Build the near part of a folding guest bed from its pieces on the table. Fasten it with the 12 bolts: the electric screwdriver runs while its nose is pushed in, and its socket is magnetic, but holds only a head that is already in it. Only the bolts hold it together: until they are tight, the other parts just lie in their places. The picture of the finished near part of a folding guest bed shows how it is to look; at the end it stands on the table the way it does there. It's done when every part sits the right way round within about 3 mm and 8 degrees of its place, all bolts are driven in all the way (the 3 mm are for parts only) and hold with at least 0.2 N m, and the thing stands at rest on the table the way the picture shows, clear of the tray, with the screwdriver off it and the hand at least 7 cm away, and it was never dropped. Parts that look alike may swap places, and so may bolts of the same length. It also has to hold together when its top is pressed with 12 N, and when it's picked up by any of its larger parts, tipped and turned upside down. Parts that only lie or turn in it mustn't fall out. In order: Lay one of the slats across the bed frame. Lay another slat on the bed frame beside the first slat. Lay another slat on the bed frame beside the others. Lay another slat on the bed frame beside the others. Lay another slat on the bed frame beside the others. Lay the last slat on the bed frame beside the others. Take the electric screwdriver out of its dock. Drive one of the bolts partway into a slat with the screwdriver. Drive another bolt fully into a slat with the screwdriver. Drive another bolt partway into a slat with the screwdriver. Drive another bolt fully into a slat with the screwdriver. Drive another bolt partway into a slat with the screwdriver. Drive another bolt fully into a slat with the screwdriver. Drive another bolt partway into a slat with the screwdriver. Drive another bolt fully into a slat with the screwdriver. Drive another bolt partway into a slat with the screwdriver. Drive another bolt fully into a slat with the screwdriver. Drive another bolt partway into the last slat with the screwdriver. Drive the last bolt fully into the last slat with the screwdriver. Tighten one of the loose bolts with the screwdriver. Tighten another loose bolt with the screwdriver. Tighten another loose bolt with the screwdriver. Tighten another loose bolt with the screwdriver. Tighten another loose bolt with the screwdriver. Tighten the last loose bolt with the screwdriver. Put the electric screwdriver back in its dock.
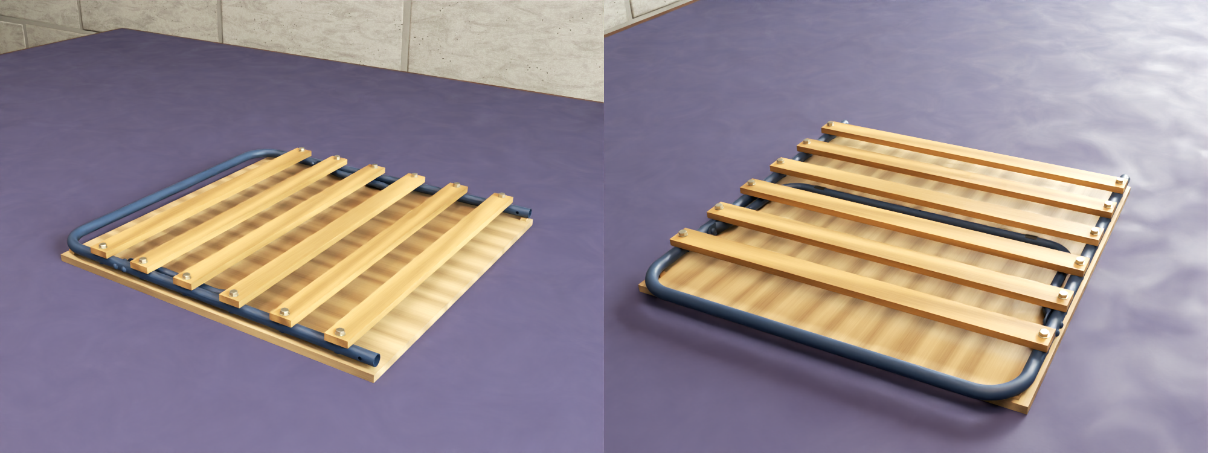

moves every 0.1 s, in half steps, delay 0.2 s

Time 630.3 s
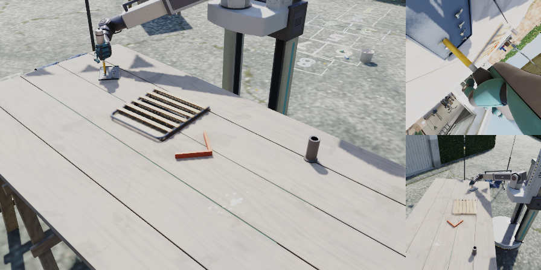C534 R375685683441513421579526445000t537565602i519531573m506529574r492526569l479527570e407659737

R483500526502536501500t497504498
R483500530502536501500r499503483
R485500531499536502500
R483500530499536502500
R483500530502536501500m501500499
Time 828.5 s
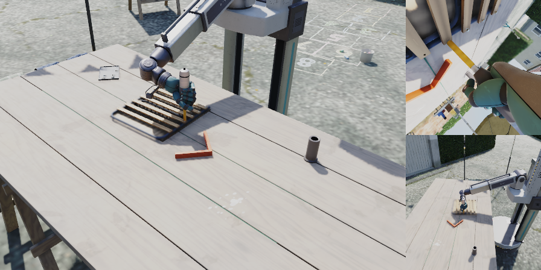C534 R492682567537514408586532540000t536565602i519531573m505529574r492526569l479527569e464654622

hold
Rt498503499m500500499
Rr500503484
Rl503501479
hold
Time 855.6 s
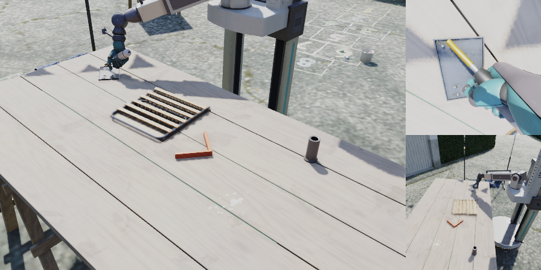C534 R393702690459549423543585531000t536565602i519531573m505529574r492526569l479527569e428645721

R500500500m500500499
hold
hold
Rm500499499
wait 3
Rl503501479
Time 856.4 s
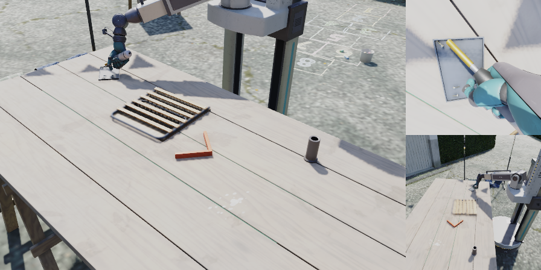C534 R393702690459550424542585532000t536565602i519531574m505529574r492526569l479527569e428645720

hold
hold
Rm500500499
hold
hold
hold
hold
hold
Rm500501499
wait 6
Ri502500490
Rm500499500
hold
Ri501500490
hold
hold
Rm500500499
hold
hold
hold
hold
R501498498503498497500
R503500497506490494500m500501499
R505502498511484493500
R506504496514480490500i500500490
R506502494514480490500
R504502495511482491500
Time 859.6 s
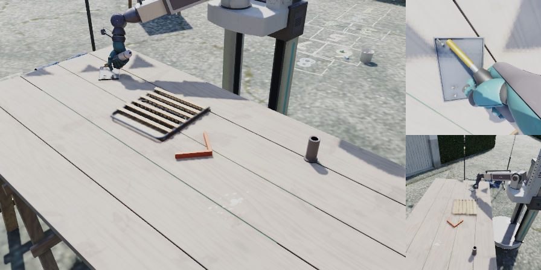C534 R394703689465554423542582538000t536565602i519531574m505529574r492526569l479527569e426645719

R503502497509488493500
R498504499506494496500m500500499
R497506501
R497506503501498498500i501500490l504502478
R497504501m500499499
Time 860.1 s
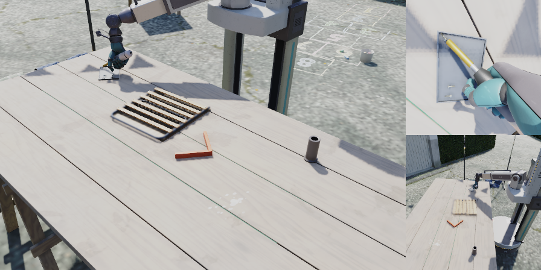C534 R395704689478562424541576550000t536565602i519531574m505529574r492526569l479527569e422644715

R497502501
R497502501
R497502501
R498502499l503501479
R500502500
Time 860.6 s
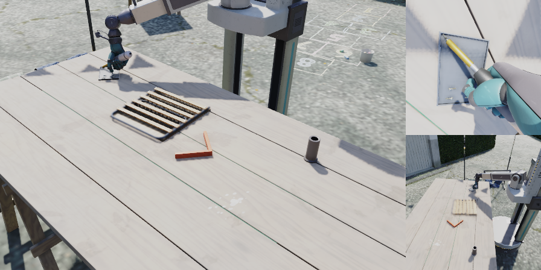C534 R395706689479562424541576550000t536565602i519531574m505529574r492526569l479527569e421645716

R499500502
R497500501
R496498501t498502498
hold
R497500501
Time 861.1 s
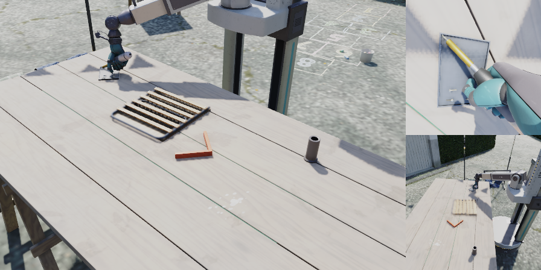C534 R394706689479562424541576551000t536565602i519531574m505529574r492526569l479527569e420646716

hold
Rm501500499
Rt498502500
hold
hold
Rt498503499m500501499
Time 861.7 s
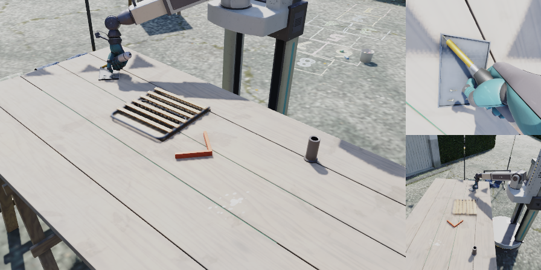C534 R394706690479562424541576551000t536565602i519531574m506529574r492526569l479527569e420646716

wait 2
R496498501495504502500m499500499
R494494498487510506500
R492492499482512511500
R492492499479512512500
R494492500479514512500
R491492501480514510500
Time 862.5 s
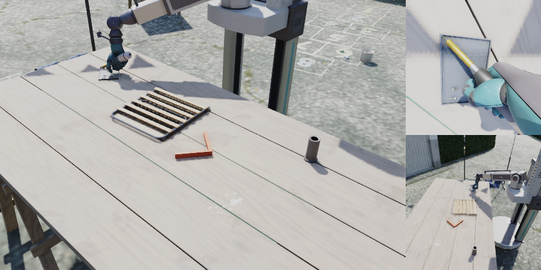C534 R393705689471555421539581543000t536565602i519531574m505529574r492526569l479527569e423647718

R491492501480514510500t498504498
R491492501479514512500
R493492502479514512500
R493492502482512511500
R493490502480512510500m501499499
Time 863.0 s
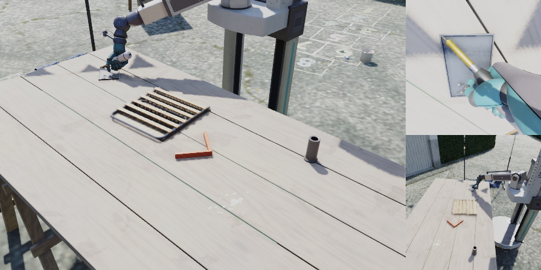C534 R391703688456536418534591522000t536565602i519531574m505529574r492526569l479527569e430650724

R493490502479514512500
R495492502479514512500
R495492502479512512500
R495492502480512510500l503501479
R495492502482514511500i502501489
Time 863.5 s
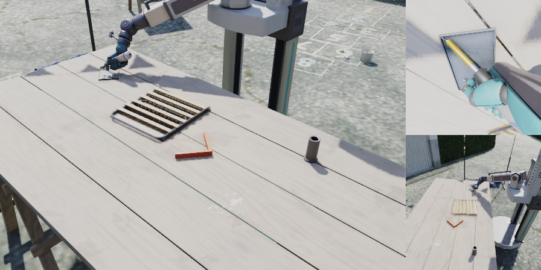C534 R389700689443516419525597501000t536565602i519531574m506528574r492526569l479527569e436654728

R495492502482514511500
R497492503482512511500
R496490505480512510500m499500499
R496492505479514512500
R496492505482514511500
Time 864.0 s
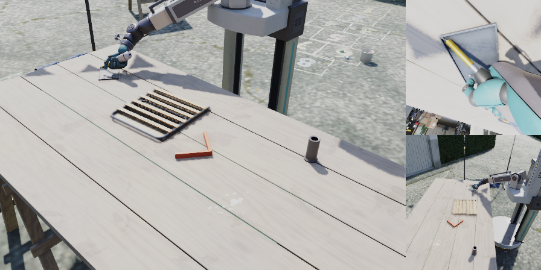C534 R387697690433495426513597482000t536565602i519532574m506528574r492526569l479527569e442659731

R498492506482514511500i501500489
R498492506482514511500
R498494506482514511500m500501500
R498494506482512511500t498503498
R498494506482512511500
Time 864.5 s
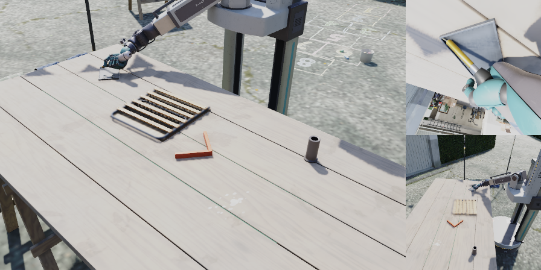C534 R386693691426475437499593464000t536565602i519531574m505528574r492526569l479527569e447666731

R498494506482514511500
R498494506480514510500m501500499
R500494506480514510500
R500494506482514511500l503502479
R499496504487510508500i500500489
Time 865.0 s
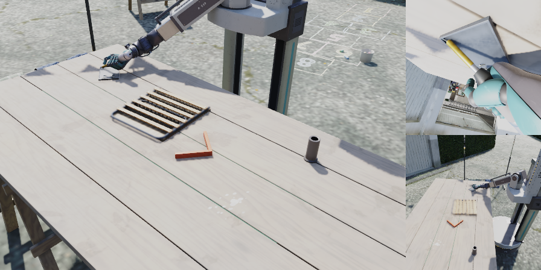C534 R386691694423457453484584449000t536566601i519531574m505529574r492526569l479527569e451673730

R497498503
R497498501503498497500
R496498499508494494500
R495498496511492491500m500499499
R495498496514492490500
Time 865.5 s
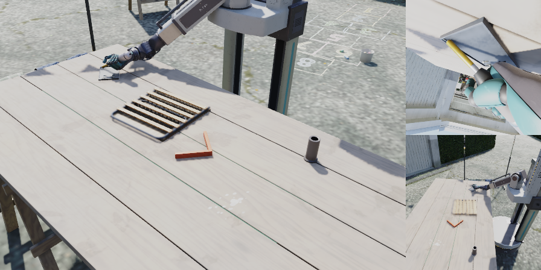C534 R386690695423448462476578442000t536566601i519532574m506529574r492526569l479527569e452677729

R497500497513492492500i501500489
R499500497510494495500m499500499
R499500497
R499498497
R501496496t498502499
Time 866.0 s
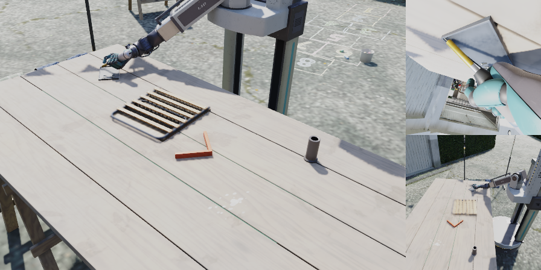C534 R385690694423456454483584448000t536566601i519531574m506528574r492526569l479527569e451673731

R504492495
R504488495
R504484495m501500499
R504486495
hold
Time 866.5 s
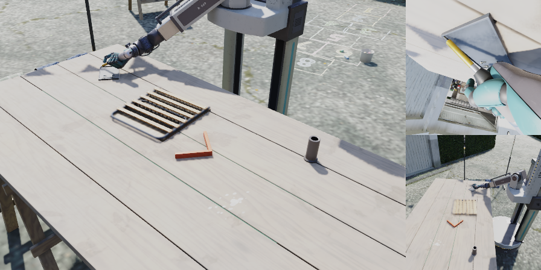C534 R386689694423456453483584449000t536565601i519531573m505529574r492526569l479527569e452672730

Rl504502478
hold
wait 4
R498500499499500496500l503501479
hold
R499498497501500498500m499501499
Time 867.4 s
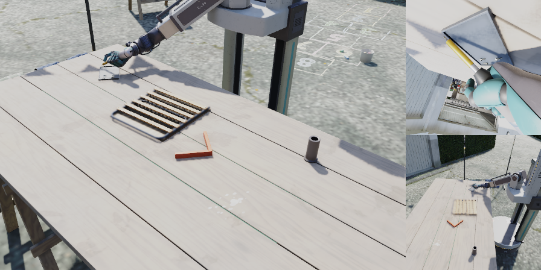C534 R387687693423456453484584449000t536565601i519531573m506529574r492526569l479527569e452670730

hold
hold
Ri502500489
hold
hold
Rt499503499m501500500
hold
Ri501500489
hold
Rm500499499
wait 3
Rt498504498i500500489
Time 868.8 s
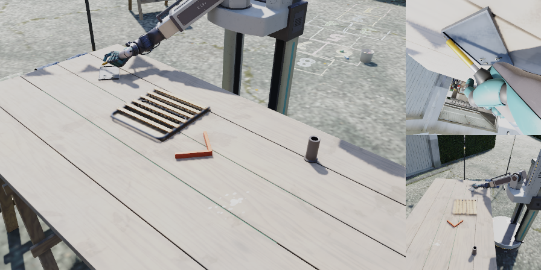C534 R386687693423457453484584449000t537565602i519531573m506529574r492526569l479527569e452670730

hold
hold
Rm499500499
hold
Rl503501479
Rt497503498
hold
hold
Rm501501499
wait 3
R502496494501498496500
R508486484503494492500
R518474466505490487500
R528462448509484480500i501500490
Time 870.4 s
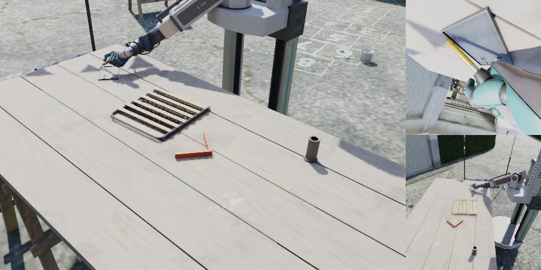C534 R387687693423457452484585449000t536566601i519531573m506529574r492526569l479527569e452670730

R535456436510478476500m500500499
R534456427511476474500
R531462424510476472500
R529466421510474472500
R531470422512474472500m500499500
